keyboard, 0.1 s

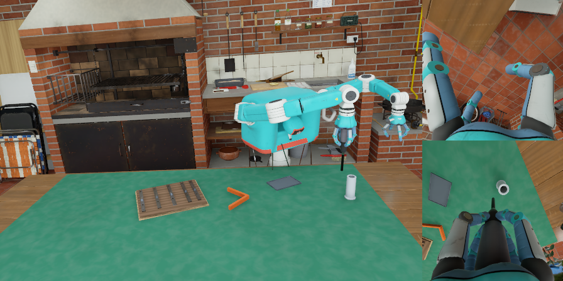R 536 513 1305, -1 100 2, 9 2 -100, 21, tips 0 -16 123, 16 0 123, 0 19 122, -18 0 123. L 981 651 1702, 0 100 0, -98 0 22, 60, tips 0 37 117, 96 0 109, 0 -36 117, -96 0 109. Base. Camera 1543, -2 33 94, 100 7 0

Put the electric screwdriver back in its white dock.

R> d11 f1 s1 x14 thumb 0 0 1
